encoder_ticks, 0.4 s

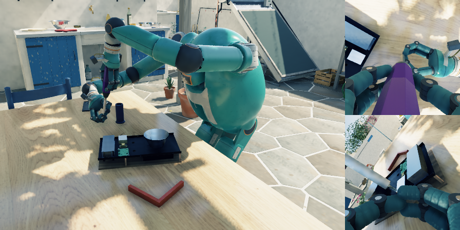R joints 61 42 -32 71 126 -63 57, 574 -48 109, 2 97 -24, 66 -19 -73, 0, tips 0 -5 129, 12 3 130, -12 4 130. L joints 111 41 -61 81 -87 88 -17, 564 -9 261, 12 -26 -96, 13 -95 27, 22, tips 0 19 145, 12 -21 146, -12 -19 146. Torso joints 422. Base. Camera 892 1031 590, -48 -78 -39, -86 52 1
2746,2522,1679,2860,3484,1330,2698,0,0,-5,129,12,3,130,-12,4,130,3315,2514,1356,2966,1060,3053,1859,22,0,19,145,12,-21,146,-12,-19,146,422,0,0,2048

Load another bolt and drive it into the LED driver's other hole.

2746,2521,1679,2860,3485,1330,2698,0,0,-2,127,12,1,129,-12,2,130,3320,2520,1360,2981,1066,3060,1871,7,0,4,139,12,-6,141,-12,-9,142,422,0,0,2048
